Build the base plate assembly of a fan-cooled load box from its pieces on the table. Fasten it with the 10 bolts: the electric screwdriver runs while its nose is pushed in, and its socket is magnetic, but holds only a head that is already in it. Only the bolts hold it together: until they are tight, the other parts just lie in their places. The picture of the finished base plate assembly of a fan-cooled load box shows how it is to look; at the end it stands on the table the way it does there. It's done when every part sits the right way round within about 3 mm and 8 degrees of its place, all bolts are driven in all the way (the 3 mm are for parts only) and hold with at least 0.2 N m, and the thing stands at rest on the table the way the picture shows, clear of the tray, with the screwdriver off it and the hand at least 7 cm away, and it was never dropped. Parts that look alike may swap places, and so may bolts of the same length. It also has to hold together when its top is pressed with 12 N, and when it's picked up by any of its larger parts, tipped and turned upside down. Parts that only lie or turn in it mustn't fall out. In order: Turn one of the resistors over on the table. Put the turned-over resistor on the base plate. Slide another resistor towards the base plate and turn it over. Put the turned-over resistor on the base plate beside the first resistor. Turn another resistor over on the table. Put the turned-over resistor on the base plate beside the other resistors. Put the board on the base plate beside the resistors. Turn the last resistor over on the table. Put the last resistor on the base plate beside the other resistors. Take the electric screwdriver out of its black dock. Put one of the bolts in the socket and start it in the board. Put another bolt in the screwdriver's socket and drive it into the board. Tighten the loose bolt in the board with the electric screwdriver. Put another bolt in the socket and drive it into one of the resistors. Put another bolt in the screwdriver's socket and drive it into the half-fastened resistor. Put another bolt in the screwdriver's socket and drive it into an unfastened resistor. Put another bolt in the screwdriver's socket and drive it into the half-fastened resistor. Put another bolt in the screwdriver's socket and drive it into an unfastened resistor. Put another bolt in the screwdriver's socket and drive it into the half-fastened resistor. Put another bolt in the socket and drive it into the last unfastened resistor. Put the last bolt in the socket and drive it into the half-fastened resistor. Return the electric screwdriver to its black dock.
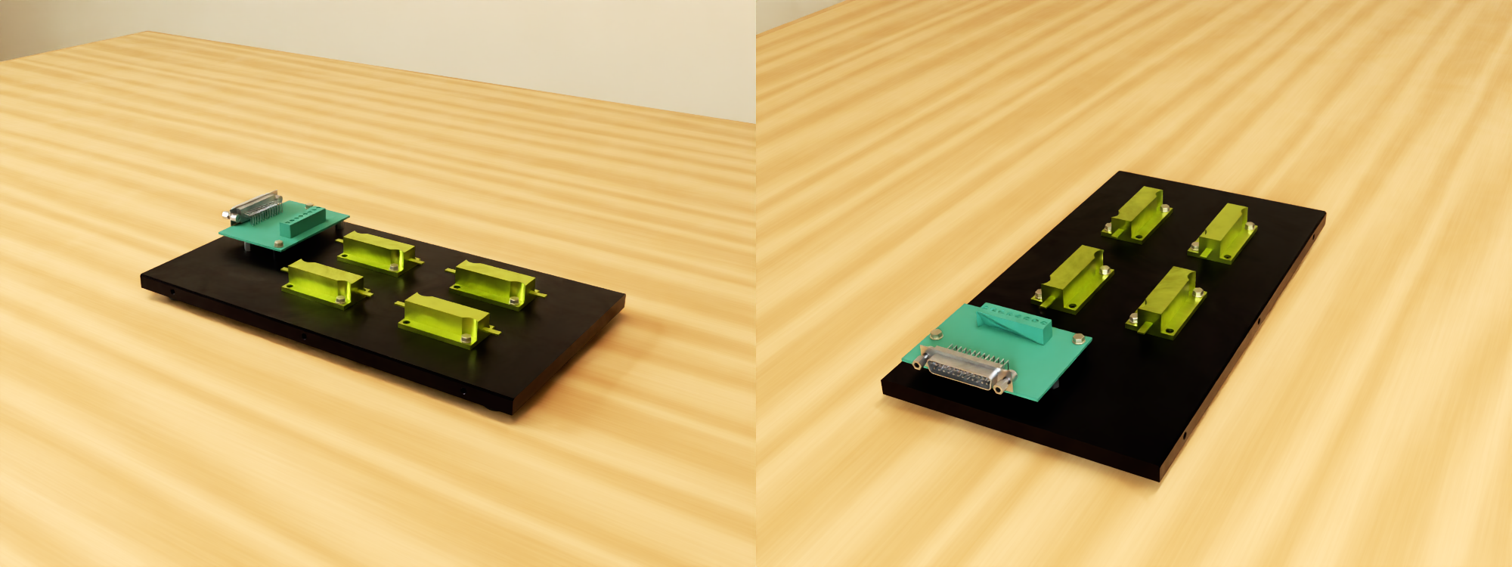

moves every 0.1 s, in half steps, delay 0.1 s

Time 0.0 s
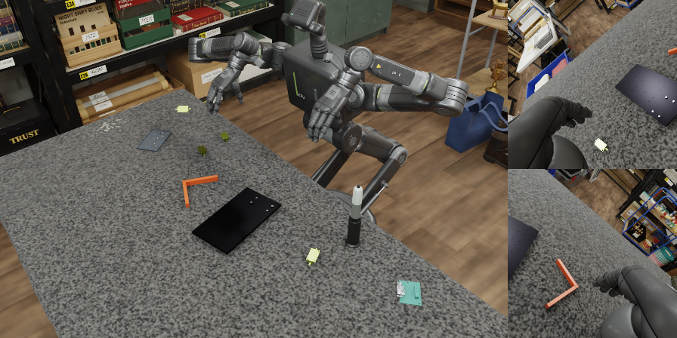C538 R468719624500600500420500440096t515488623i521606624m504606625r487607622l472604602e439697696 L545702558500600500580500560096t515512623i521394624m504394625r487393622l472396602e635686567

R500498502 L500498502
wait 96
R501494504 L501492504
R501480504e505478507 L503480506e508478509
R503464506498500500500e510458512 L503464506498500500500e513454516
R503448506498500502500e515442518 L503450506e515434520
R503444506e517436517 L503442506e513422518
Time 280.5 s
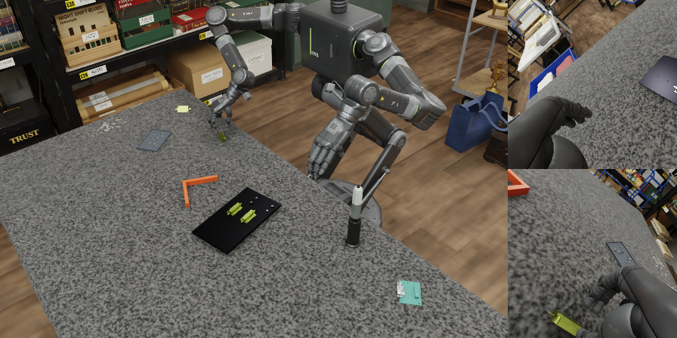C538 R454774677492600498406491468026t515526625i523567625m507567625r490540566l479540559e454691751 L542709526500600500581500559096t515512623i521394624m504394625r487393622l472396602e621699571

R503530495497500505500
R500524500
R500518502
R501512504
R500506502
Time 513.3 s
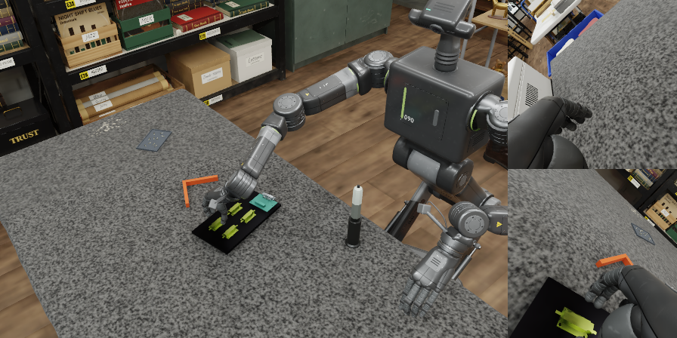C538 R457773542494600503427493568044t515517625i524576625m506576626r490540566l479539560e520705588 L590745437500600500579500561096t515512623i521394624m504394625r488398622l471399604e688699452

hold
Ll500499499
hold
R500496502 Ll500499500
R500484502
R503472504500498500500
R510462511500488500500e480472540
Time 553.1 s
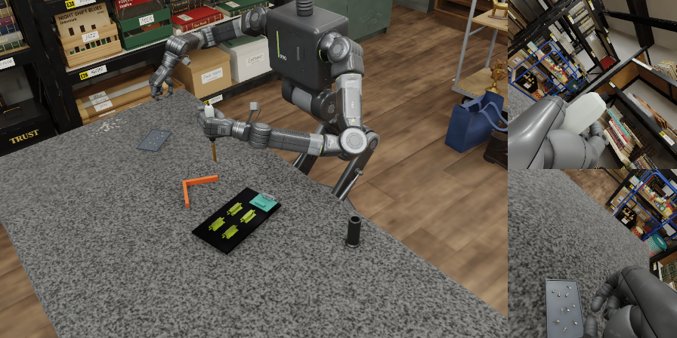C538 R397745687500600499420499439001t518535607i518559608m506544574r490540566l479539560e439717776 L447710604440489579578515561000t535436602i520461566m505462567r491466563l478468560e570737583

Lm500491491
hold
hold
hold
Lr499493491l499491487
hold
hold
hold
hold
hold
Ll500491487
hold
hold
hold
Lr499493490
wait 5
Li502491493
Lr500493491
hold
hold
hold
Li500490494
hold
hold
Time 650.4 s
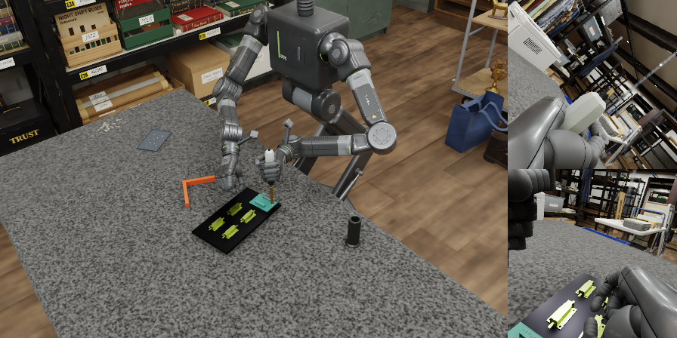C538 R475769564530582451455467417001t518535606i519559608m507544574r490540566l479539560e462738686 L487736556408492463462514591000t535436602i520461566m506462567r491466562l478468559e596733585

L498500500
L503494508i502492492
L506494511
hold
hold
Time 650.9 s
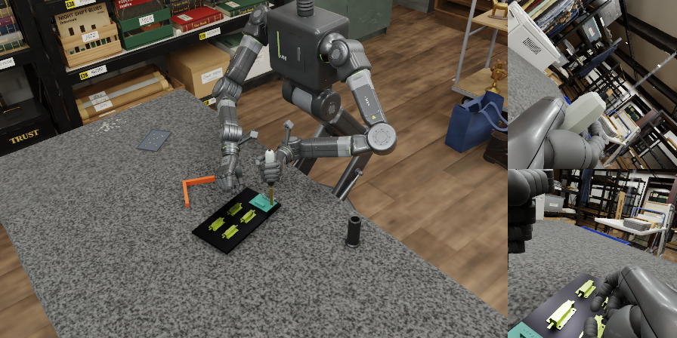C538 R475769564530582451455467417001t518535606i519559608m507544574r490540566l479539560e462738686 L488736557408490463462514591000t535436602i521461566m506462567r491466562l478468559e596734585

hold
Li500491493
L500496502
hold
Ll500493490
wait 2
L503498504
L503500504
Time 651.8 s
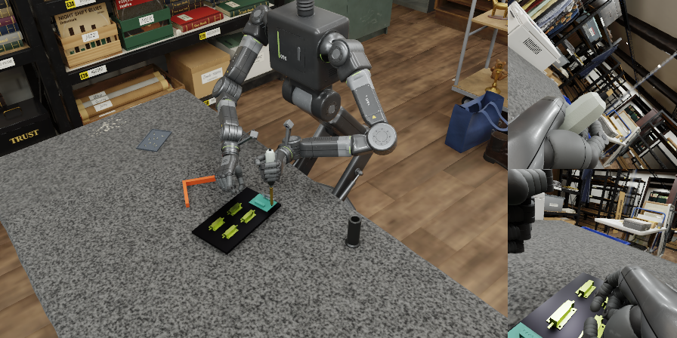C538 R475769564530582451455467417001t518535606i519559608m507544574r490540566l479539560e462738686 L488736557408490463462514591000t535436602i520461566m506462567r491466562l478468559e596734585

L502502502
L500502502
L500502502
hold
hold
L500502502
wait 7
L501504504
hold
L503506504
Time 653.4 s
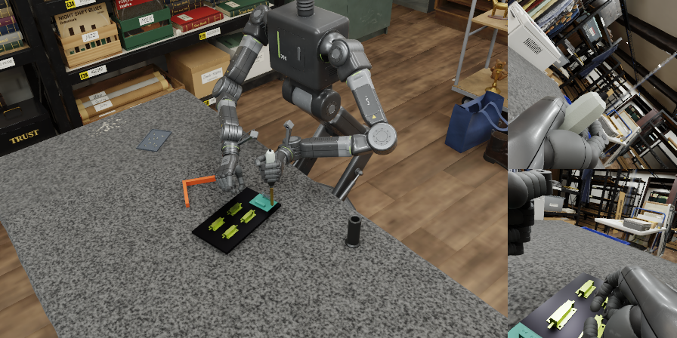C538 R475769564530582451455467417001t518535606i519559608m507544574r490540566l479539560e462738686 L488737557408490463462514591000t535436602i520461566m506462567r491466562l478468559e596734585

L502508502r500493491
L500510502
hold
hold
hold
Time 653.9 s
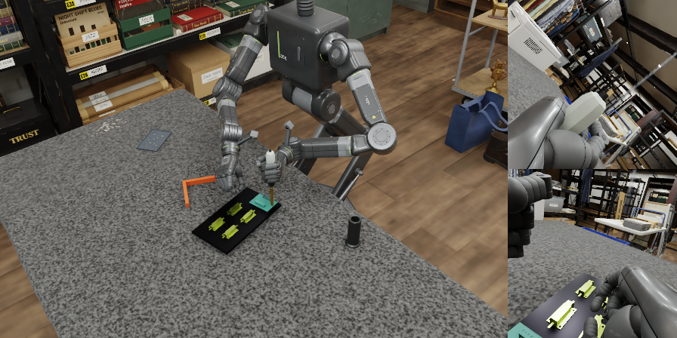C538 R475769564530582451455467417001t518535606i519559608m507544574r490540566l479539560e462738686 L488738557408491463462514591000t535436602i520461566m506462567r491466562l478468559e596734586

hold
Lr499493492
hold
hold
hold
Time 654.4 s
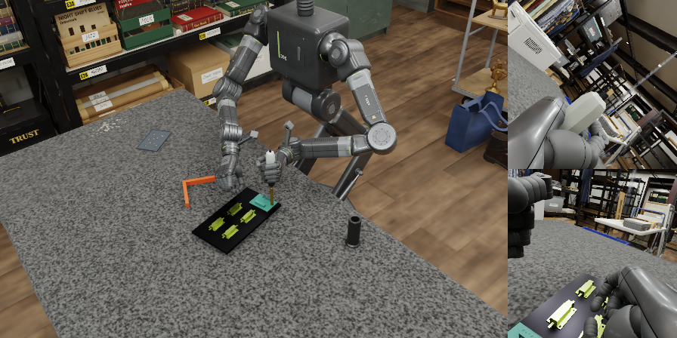C538 R475769564530582451455467417001t518535606i519559608m507544574r490540566l479539560e462738686 L488738557408491463462514591000t535436602i520461566m506462567r491466562l478468559e596734586

hold
hold
hold
hold
hold
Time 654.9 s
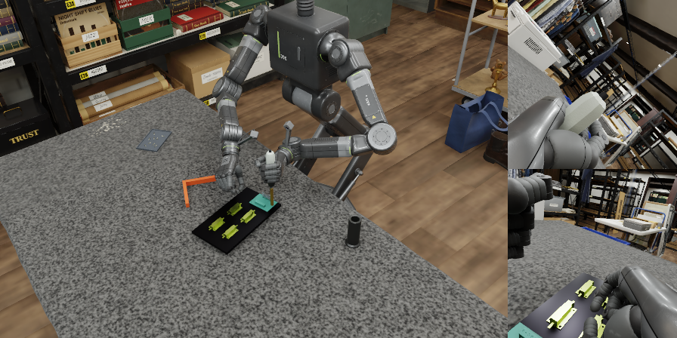C538 R475769564530582451455467417001t518535606i519559608m507544574r490540566l479539560e462738686 L488738557408491463462514591000t535436602i520461566m506462567r491466562l478468559e596734586

hold
Lr499493492
Ll501493489
hold
Li501492492m499491492
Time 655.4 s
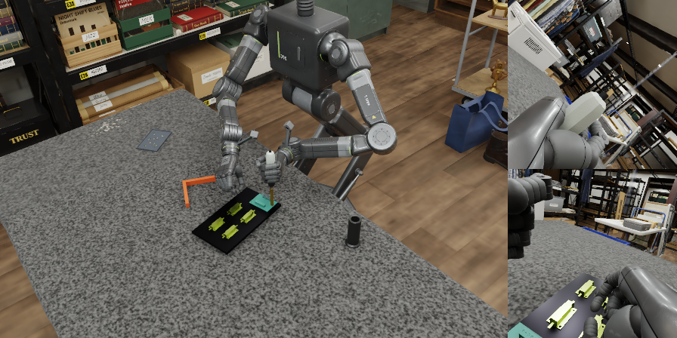C538 R475769564530582451455467417001t518535606i519559608m507544574r490540566l479539560e462738686 L488738557408491463462514591000t535436602i520461566m506462567r491466562l478468559e596734586

Ll500493489
hold
Ll499491489
L503502504
L503498504
